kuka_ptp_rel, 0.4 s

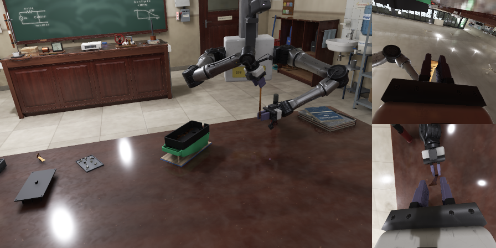R joints 84 21 -65 94 108 -94 -45, 484 2 359, -26 41 -87, 86 52 -2, 28. L joints 79 39 -121 117 -66 -39 -42, 468 22 167, 52 -85 -2, 85 52 -2, 15. Torso joints 312. Base. Camera 1910 -253 779, -91 -9 -41, -7 100 -6

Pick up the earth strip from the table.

R: PTP_REL {A1 -0.76, A2 -0.17, A3 -0.41, A4 0.88, A5 -0.73, A6 0.83, A7 0.51}
L: GRIP(0.5)
